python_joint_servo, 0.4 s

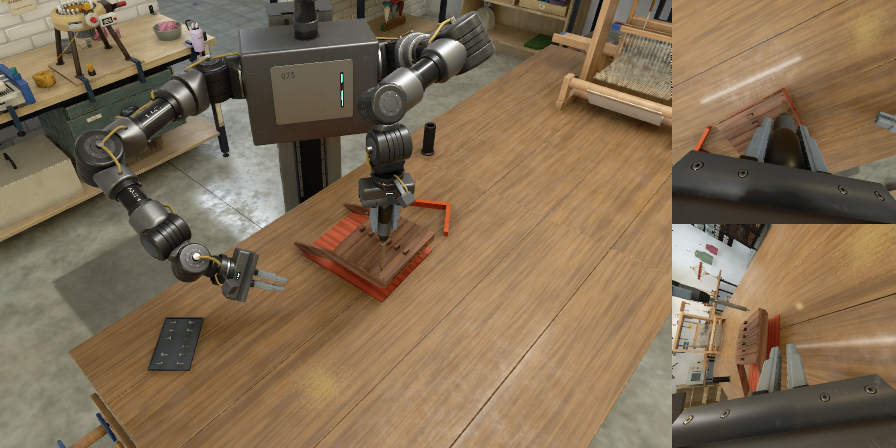R joints 87 45 -116 91 -11 35 -63, 566 -154 122, 2 87 -49, 59 -41 -70, 9. L joints 120 8 -117 88 -68 31 -11, 553 94 251, -1 -1 -100, 0 -100 1, 35. Torso joints 683. Base. Camera 1377 -140 1008, -74 11 -66, 17 98 -3
right.servo_j([1.527, 0.785, -2.026, 1.582, -0.190, 0.615, -1.101])
right.gripper.move(0.009)
left.servo_j([2.093, 0.140, -2.044, 1.539, -1.188, 0.534, -0.195])
left.gripper.move(0.035)
torso.move(0.683)
base.move(0.000, 0.000, 0.000)

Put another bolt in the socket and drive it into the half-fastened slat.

right.servo_j([1.690, 0.786, -2.092, 1.519, -0.525, 0.604, -0.589])
right.gripper.move(0.010)
left.servo_j([2.098, 0.155, -2.052, 1.551, -1.194, 0.528, -0.203])
left.gripper.move(0.025)
torso.move(0.681)
base.move(0.000, 0.000, 0.001)
